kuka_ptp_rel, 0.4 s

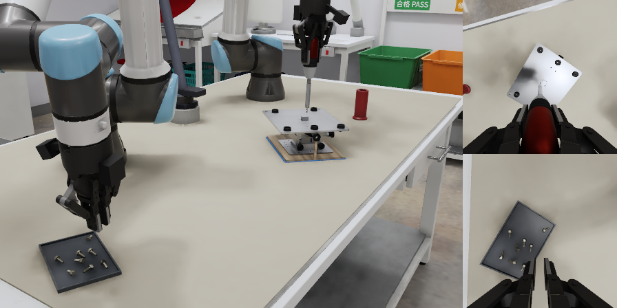R joints -57 11 118 116 91 117, 403 -711 78, -13 17 -98, -9 98 18, 13. L joints 35 11 93 103 90 22, 438 -13 249, -2 1 -100, -23 -97 -1, 38. Camera 962 -1166 433, -52 78 -34, 83 56 0

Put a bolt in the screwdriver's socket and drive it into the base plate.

R: PTP_REL {A1 -2.84, A2 1.96, A3 0.40, A4 9.80, A5 1.94, A6 10.10}
L: GRIP(28.0)
